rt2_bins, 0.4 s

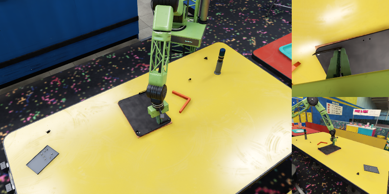R 908 140 775, 10 11 -99, 74 -67 0, 5. Base. Camera 1764 396 1971, -63 -25 -73, -33 94 -3

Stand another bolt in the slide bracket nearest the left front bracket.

0 128 128 128 128 128 128 206 128 128 128
